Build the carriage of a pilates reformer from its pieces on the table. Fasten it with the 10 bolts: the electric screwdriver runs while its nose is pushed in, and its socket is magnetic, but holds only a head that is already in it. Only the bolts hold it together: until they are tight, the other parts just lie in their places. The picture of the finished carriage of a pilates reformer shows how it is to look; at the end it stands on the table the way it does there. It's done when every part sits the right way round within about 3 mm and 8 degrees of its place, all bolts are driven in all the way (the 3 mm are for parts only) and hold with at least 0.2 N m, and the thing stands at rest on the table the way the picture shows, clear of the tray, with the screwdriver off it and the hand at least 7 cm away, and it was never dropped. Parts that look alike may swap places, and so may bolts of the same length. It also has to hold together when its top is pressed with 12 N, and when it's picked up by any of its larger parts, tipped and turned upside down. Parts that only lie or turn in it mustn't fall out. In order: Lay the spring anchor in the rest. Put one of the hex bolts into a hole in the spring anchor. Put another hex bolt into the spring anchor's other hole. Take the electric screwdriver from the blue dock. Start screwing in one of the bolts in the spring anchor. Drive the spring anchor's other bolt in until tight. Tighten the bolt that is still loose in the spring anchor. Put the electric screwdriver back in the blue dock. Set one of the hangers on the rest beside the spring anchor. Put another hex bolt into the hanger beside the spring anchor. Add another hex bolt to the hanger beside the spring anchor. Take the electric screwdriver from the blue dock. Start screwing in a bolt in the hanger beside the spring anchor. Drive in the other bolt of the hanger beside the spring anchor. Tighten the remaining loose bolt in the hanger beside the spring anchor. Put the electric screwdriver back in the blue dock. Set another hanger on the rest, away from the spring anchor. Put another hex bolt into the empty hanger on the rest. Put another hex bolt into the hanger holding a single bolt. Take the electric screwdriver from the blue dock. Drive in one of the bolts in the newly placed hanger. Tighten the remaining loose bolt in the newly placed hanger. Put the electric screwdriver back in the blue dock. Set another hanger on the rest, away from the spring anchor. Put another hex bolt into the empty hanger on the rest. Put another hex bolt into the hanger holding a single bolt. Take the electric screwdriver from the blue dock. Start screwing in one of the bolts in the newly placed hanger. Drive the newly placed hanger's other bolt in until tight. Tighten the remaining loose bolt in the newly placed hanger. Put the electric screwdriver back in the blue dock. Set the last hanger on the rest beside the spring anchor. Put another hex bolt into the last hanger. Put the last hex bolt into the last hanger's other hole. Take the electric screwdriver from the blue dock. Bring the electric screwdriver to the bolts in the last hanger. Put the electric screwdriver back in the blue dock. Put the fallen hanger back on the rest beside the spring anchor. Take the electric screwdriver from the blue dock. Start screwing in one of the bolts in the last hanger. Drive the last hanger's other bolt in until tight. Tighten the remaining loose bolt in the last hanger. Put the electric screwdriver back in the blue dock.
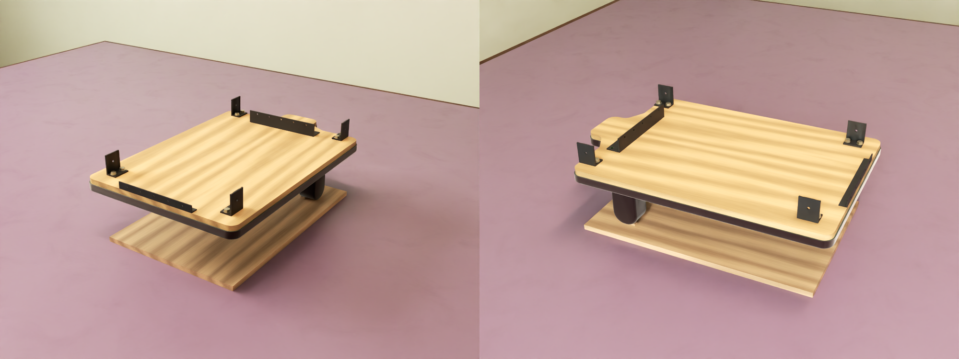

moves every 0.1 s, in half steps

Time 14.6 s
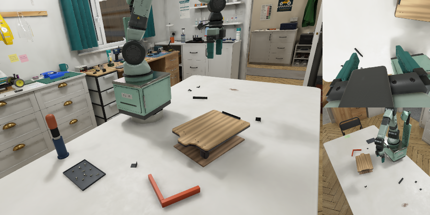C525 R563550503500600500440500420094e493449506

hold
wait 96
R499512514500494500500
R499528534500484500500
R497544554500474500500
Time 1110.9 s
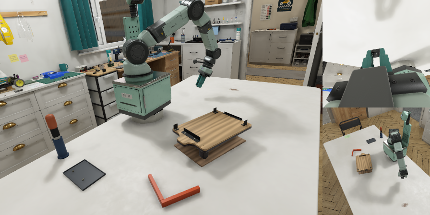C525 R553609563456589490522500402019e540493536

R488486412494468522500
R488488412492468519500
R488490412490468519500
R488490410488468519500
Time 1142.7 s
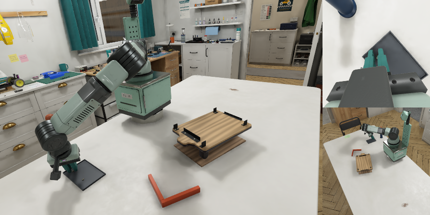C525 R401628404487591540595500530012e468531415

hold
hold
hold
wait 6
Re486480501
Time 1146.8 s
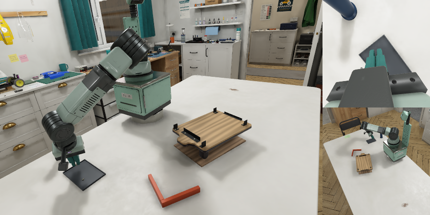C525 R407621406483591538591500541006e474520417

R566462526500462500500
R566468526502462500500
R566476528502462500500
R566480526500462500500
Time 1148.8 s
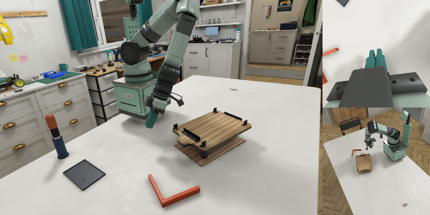C525 R477603431458591491480500598006e529480473

R572492523500464500500
R572492525500462500500
R572492525500462500500
R572494525500462500500
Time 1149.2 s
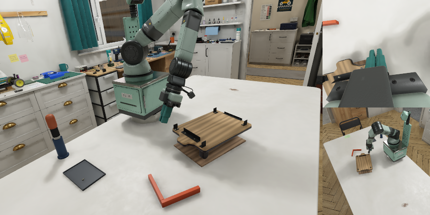C525 R494601436463591479451500587006e532478488

R572496525500462500500
R570496527500462500500
R572496527500462500500
R570498527500464498500
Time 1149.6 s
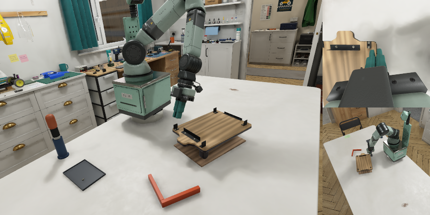C525 R509600442470590470429500571006e534477502

R572500525500464498500
R574502525500462500500
R574506527500462500500
R572508527500464500500
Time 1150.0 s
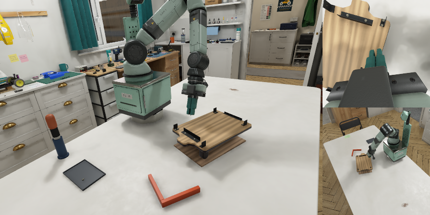C525 R523600446478591464414500552006e534477511

R568512525500466500500
R558516520500470500500
R541520514500478500500
R525522508500486500500
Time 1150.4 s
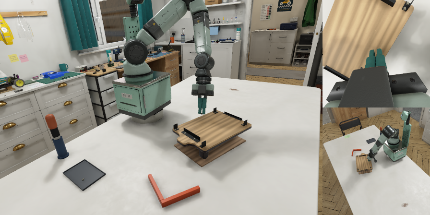C525 R537603451488590459404500529006e536480516

R512514505
hold
hold
hold
hold
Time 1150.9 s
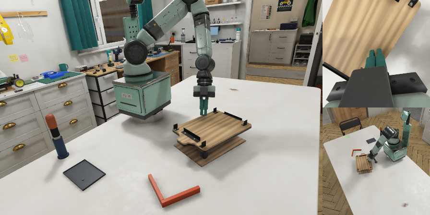C525 R539605452489590459404500527006e537481516

hold
R500502500
R500506500
R500508498
R500510498
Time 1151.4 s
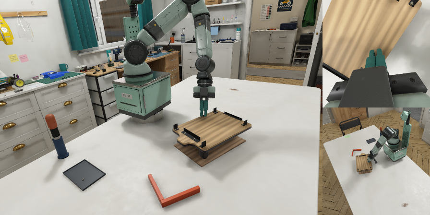C525 R539606451489590459404500527006e538482516

R500510498
R498510498
hold
R500502500
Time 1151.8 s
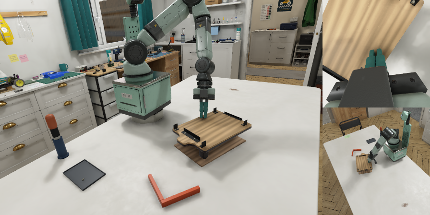C525 R538608451489590459404500527006e539483514

R500500500500500500514
R500500500500500500507
R500500500
hold
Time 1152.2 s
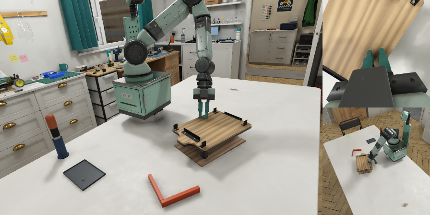C525 R538608451489590459404500527013e539483514

hold
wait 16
R500494500494500501500
R500488502484500504500
R500488502473500507500
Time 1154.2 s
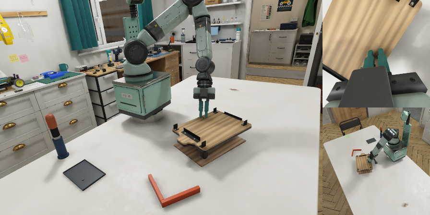C525 R538607451488588454404500527013e540486521

R500490502467500509500
R500492502467500509500
R502494502465500509500e490610628
R502496502465500509500
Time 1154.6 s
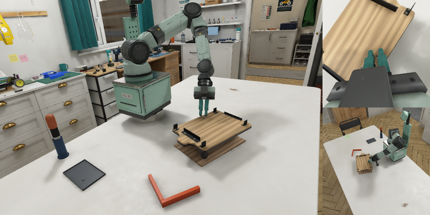C525 R538605452482576438404500527013e540504547

R502496502465500509500
R500496502465500509500
R498498502463500509500
R500498502463500509500
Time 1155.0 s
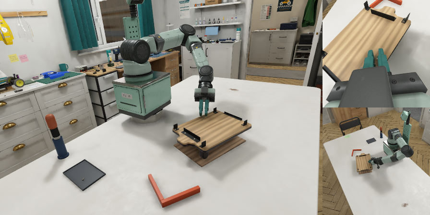C525 R538605452477554419404500527013e533530567

R502498502465500511500
R502500502467500509500
R500500502471500507500
R500500502477500506500
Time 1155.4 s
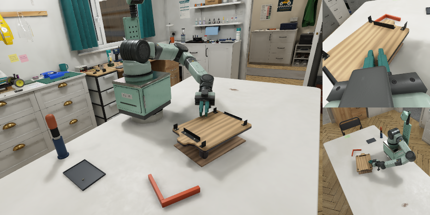C525 R539604453474532409404500527013e523555575

R500500502484500504500
R500500500490500503500
hold
hold
